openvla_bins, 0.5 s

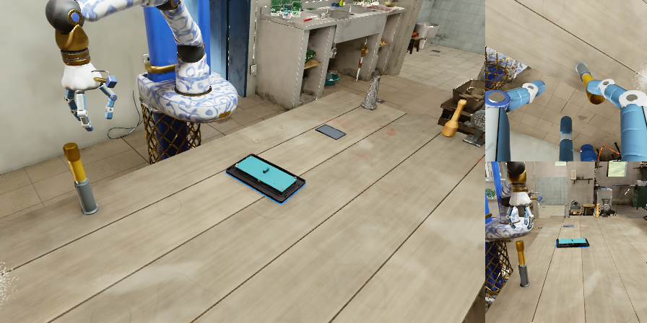R -397 -114 830, -4 82 57, -77 34 -54, 65, tips 0 -41 147, 35 20 147, -35 20 147. Base. Camera 679, 4 -82 -57

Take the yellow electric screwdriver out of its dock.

128 128 128 128 128 128 117 128 128 128 128 128 128 128 128 128 123 75 127
